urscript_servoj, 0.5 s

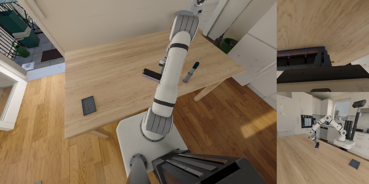R joints 37 49 92 5 66 9, 461 -286 801, -30 33 -90, -76 -65 2, 6. Torso joints 456. Base. Camera -12 126 1472, 48 -18 -86, -35 -94 0
servoj([0.6544, 0.8489, 1.6026, 0.0876, 1.1490, 0.1582])
rq_move(242)
set_torso([0.456])
set_base([0.000, 0.000, 0.0000])

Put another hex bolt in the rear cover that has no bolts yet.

servoj([0.6380, 0.8248, 1.6402, 0.0556, 1.0929, 0.1932])
rq_move(243)
